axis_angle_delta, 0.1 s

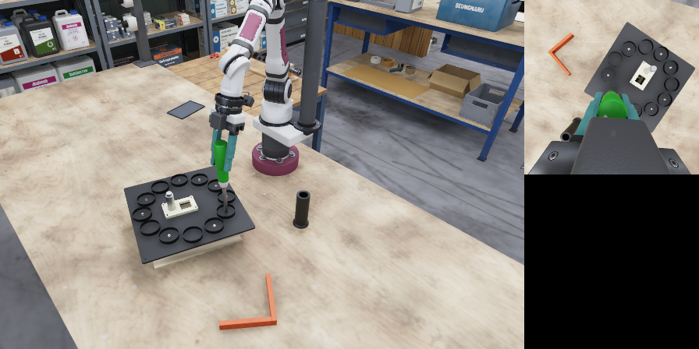R 358 165 257, 27 5 -96, 16 -99 -1, 34. Camera 798 796 810, -54 -58 -61, -74 67 1

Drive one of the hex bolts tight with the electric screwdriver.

position: 0.0 0.0 -0.3; rotation: -0.07 0.25 -0.97 0.2; gripper: 2.4
